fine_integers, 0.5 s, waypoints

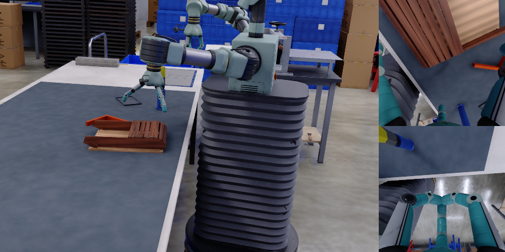R 371 -346 271, 0 0 -100, -42 -91 0, 0, tips 0 -7 133, 6 3 132, -6 3 132. L 418 189 130, 7 2 -100, 94 34 7, 142, tips 0 108 128, 95 -54 129, -92 -54 131. Base. Camera -126 1845 652, 21 -92 -33, -97 -24 5
37122,-34639,27100,30659,-6748,31,0,0,-717,13258,591,280,13184,-555,330,13176,41771,18901,12991,17774,25323,908,14210,0,10777,12803,9508,-5441,12907,-9232,-5365,13090,0,0,0

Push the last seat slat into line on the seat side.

37111,-34672,27042,30662,-6754,28,0,0,94,12663,-460,-225,12316,391,-227,12400,42483,15913,8085,11902,28145,972,14210,0,10789,12790,9505,-5434,12915,-9418,-5469,12899,-13,12,-2
